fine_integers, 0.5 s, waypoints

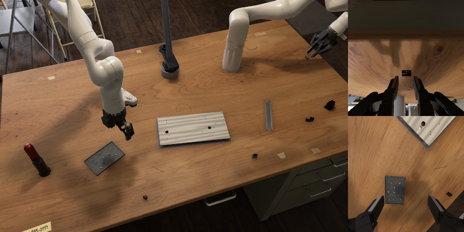R 430 -340 171, 0 0 -100, 87 50 0, 85. L 125 792 43, -1 -59 -81, 100 -1 0, 32. Camera 1155 -357 1109, -60 20 -77, 31 95 0
42966,-33951,17105,15674,27200,-25,8533,12496,79183,4332,18744,18550,-6133,3167

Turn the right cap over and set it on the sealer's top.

42964,-33956,17106,15676,27200,-24,8533,12591,78178,3010,18752,18551,-6131,3114
